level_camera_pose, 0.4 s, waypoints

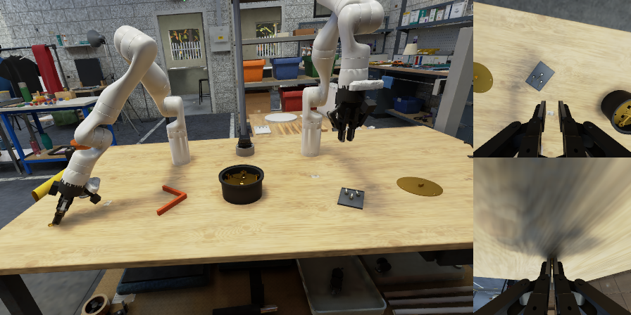R -637 473 676, -52 82 -23, 40 0 -92, 2. L 323 251 717, 0 100 -1, -98 0 -17, 20. Camera 501, -3 40 92, 100 7 0
R341618419448582477540500408002 L581563429500600499402500483020

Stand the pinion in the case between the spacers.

R342609419448583477540500408000
